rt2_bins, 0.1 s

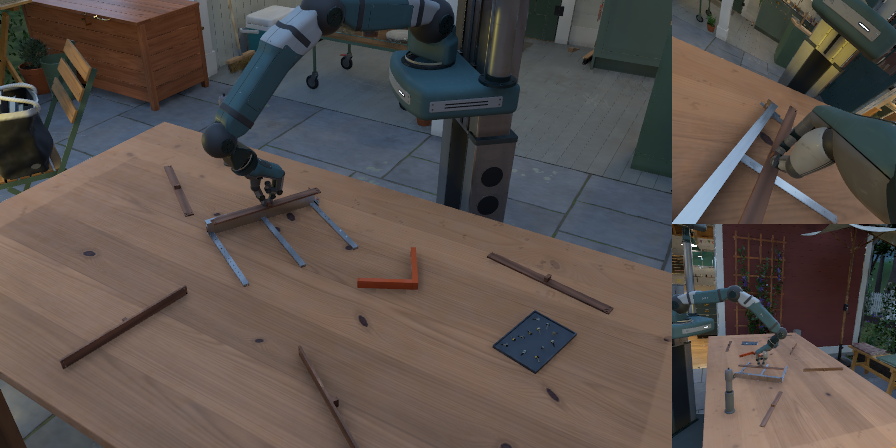R 510 207 81, 4 -12 -99, -95 -31 -1, 0, tips 15 38 124, 17 53 125, 7 45 63. Base. Camera 557 1526 880, -13 -82 -55, -99 17 -1

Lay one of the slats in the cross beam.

0 128 128 128 128 128 128 255 128 128 128 128 128 128 128 128 128 128 128 128
